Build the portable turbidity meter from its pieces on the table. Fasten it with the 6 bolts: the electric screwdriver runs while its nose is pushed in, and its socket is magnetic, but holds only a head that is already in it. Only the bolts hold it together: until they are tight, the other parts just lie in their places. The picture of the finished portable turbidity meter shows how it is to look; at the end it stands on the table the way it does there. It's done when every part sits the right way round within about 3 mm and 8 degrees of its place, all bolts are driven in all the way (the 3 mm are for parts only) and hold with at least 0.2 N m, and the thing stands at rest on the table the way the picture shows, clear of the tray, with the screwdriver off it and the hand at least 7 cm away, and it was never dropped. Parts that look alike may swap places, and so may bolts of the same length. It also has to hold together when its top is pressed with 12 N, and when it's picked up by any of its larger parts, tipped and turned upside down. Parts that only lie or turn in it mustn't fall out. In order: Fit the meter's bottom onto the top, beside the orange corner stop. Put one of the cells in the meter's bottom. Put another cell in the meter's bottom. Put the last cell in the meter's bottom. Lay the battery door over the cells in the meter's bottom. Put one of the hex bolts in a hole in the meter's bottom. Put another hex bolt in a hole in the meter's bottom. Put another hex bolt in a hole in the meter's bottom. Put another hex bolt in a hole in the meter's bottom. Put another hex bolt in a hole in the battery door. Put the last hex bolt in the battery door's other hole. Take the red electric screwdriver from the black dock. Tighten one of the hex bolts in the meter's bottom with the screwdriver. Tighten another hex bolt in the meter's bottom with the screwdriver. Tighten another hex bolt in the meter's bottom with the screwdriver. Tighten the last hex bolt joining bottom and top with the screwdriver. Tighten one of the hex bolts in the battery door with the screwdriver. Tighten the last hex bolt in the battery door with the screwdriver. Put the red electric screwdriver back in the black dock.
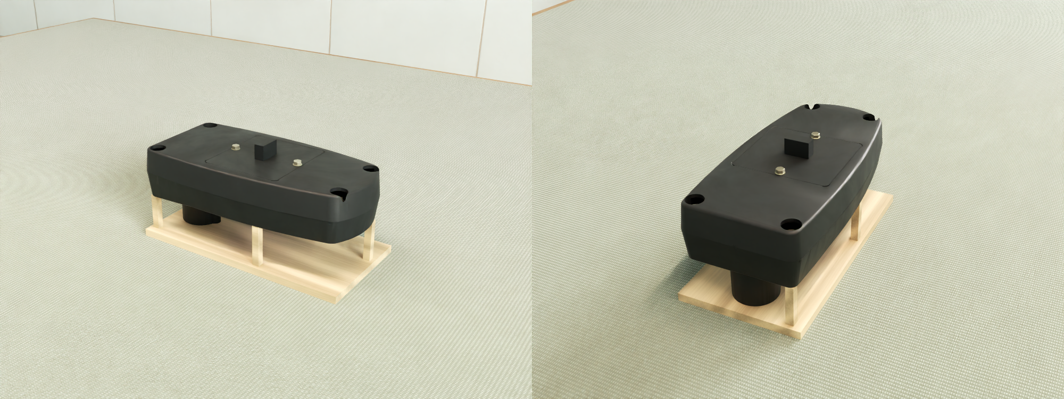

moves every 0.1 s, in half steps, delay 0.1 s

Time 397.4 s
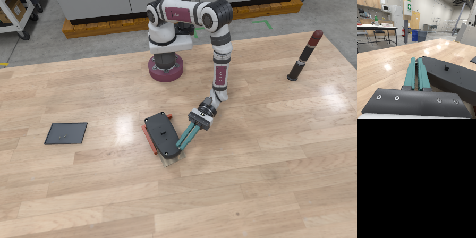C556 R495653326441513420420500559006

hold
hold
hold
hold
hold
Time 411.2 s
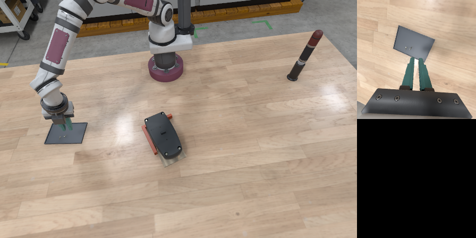C556 R387657349481598504597518517011

R439544509487534473500
R461538504491522482500
R480530504495510491500
hold
hold
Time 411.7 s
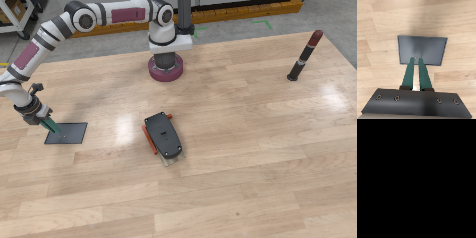C556 R376666351500600499600500494011

hold
hold
hold
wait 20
R501506502
R501514508500502500500
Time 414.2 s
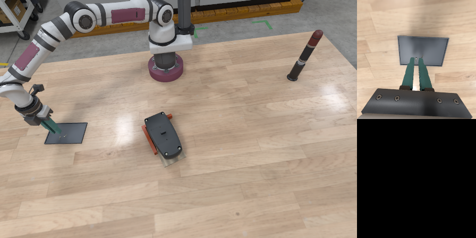C556 R376667351499600499600501495011

R502524512
R501530513
R502528510
R500520506
R499512498
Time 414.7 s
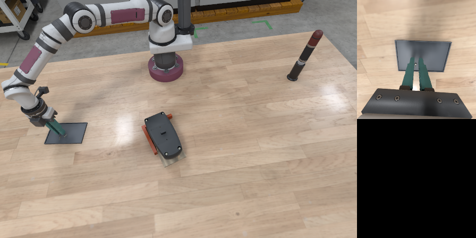C556 R376673354499600499600500494011

R499506492
R500502489
R500500489
R499498492
hold
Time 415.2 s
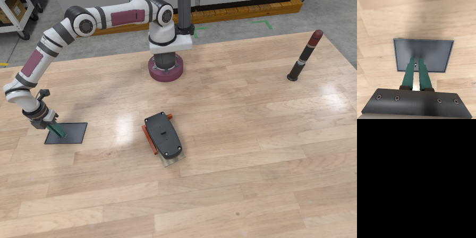C556 R376674352499600499600501494011

R499500498
R499500498500500500489
hold
hold
hold
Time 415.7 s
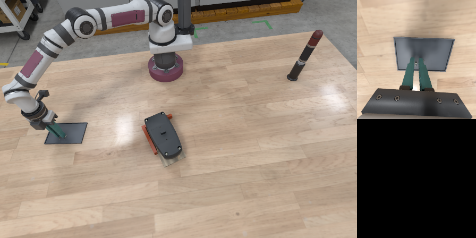C556 R376674351499600499600500494007

hold
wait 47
R503492501
R504482500501502497500
R518466502506508493500
R539450502511516485500
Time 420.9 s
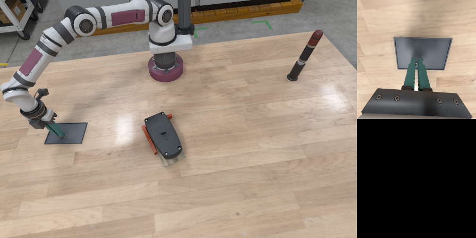C556 R377670351501600500600499491006

R570444503520528475500
R596448503527538466500
R613454503532544460500
R621458502532546455500
R627460500534546455500
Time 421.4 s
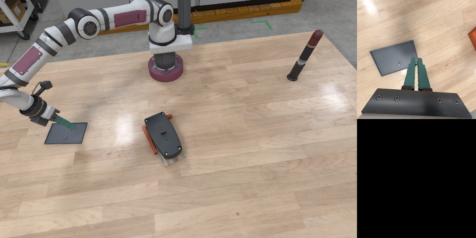C556 R401657352531594516588478458006

R627462500534548455500
R627464502534548455500
R629468501532548455500
R627470500532548455500
R620470498532548455500
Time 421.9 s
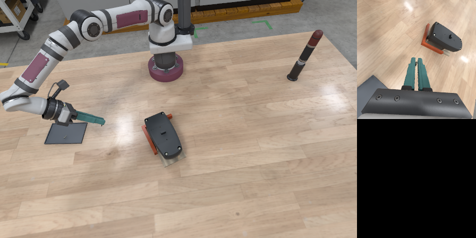C556 R434649352570569518551470420006

R617472493532546455500
R616476489533546457500
R619482490533548457500
R617486491533548457500
R607498493530542461500
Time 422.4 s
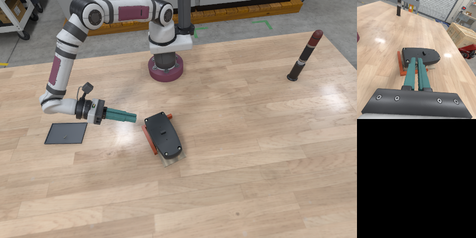C556 R465643350594535498504485401006

R590512493526536466500
R562522493519526478500
R535522495510516487500
R514516497
R504508500502502499500
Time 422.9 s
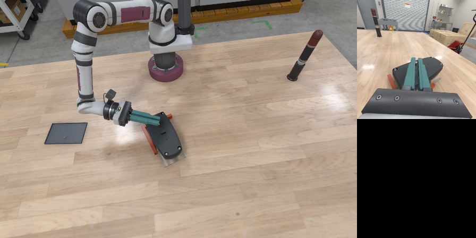C556 R479647349597519483483500402006

R500502500
hold
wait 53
R500504500
R500512500
R500516500
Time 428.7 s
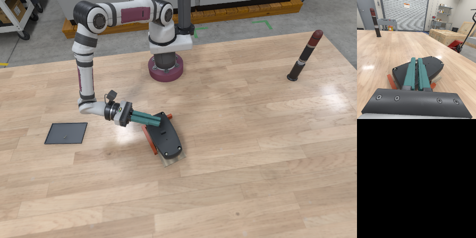C556 R479648349597519483483501401006

R500514500
R499510498
hold
R500502500
hold
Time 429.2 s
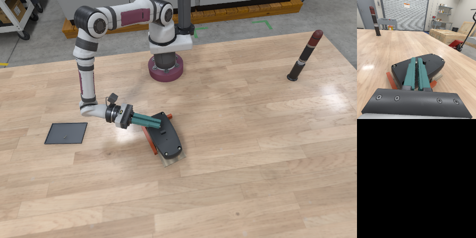C556 R479651349597519483483501402006

R501502502
hold
R498500501
R496500501500500500500
R497500499
R499502496
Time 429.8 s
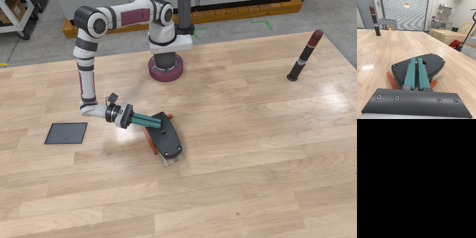C556 R479651349597519483483501402006

R503502497
hold
hold
R501502504
R501504504
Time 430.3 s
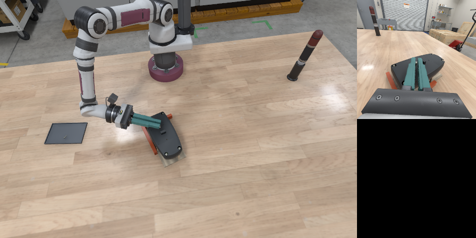C556 R479651348597519483482501402006

R499504503
R498504501
R499504498
hold
hold
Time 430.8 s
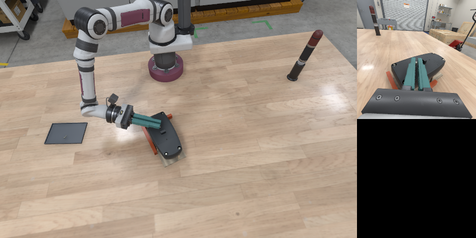C556 R479652349597519483483501402006

hold
hold
hold
hold
hold
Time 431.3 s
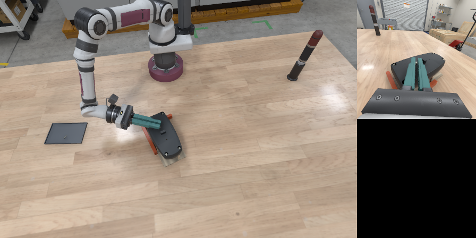C556 R479652349597519483483501402006

hold
hold
hold
hold
hold
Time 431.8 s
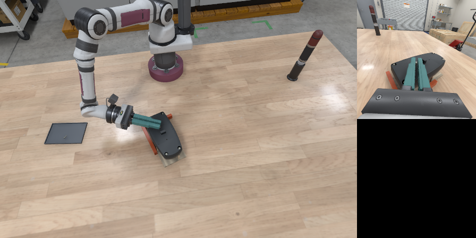C556 R479652349597519483483501402006

hold
hold
hold
hold
hold
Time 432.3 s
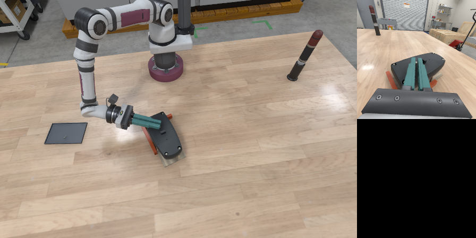C556 R479652349597519483483501402006

hold
hold
R500500500500500500514
R500500500500500500508
hold
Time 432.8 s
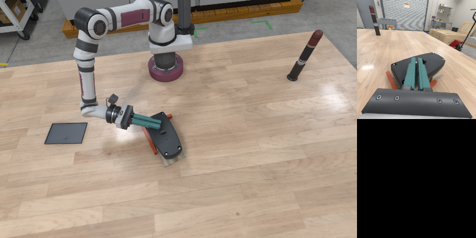C556 R479652349597519483483501402019

hold
hold
hold
hold
hold
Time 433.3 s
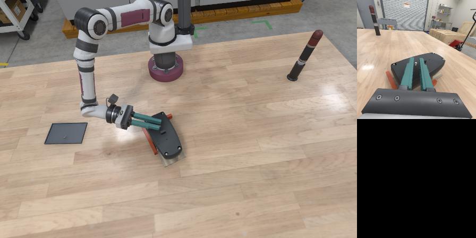C556 R479652349597519483483501402014

hold
hold
hold
hold
hold
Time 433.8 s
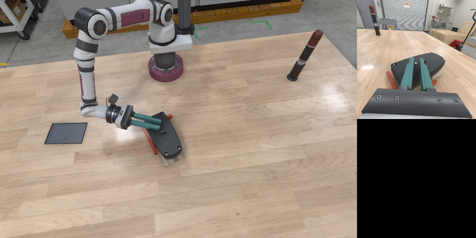C556 R479652349597519483483501402014

hold
hold
hold
hold
hold
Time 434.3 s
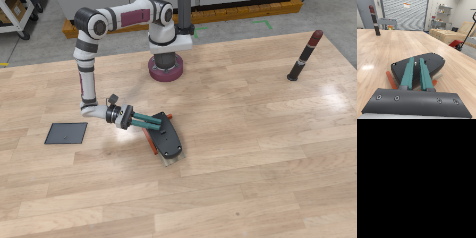C556 R479652349597519483483501402014

hold
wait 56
R496494500503502501500
R491484499505504502500
R473476498511512506500
R450474494520522512500
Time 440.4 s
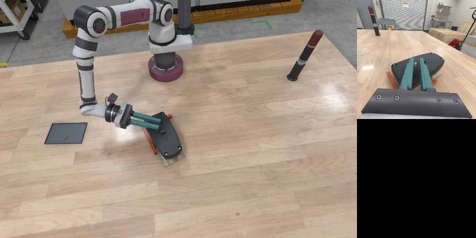C556 R477650348596521481480503402014

R424480493533534517500
R405488492540540521500
R392498493544544524500
R388504492544546526500
R386510493544548526500
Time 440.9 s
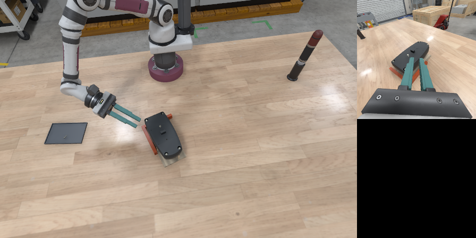C556 R455646346580546462447525419014

R386514493544548526500
R385518496544546526500
R384522500545546528500
R385524502545546528500
R386526504545548528500
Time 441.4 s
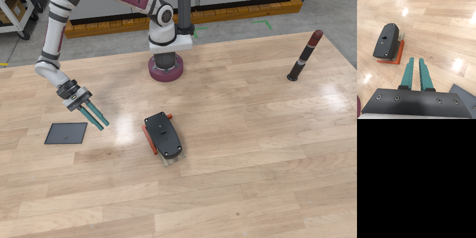C556 R425651345550577459415534461014

R386528504547548527500
R384528506547548527500
R386528506545546528500
R387530508546546529500
R400534507541542527500
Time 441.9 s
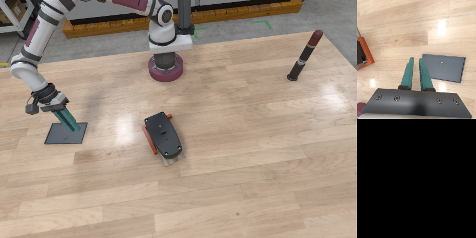C556 R395657347518597481403520511014

R419540506533536524500
R446538504524524517500
R468532502515514511500
R487522499
hold
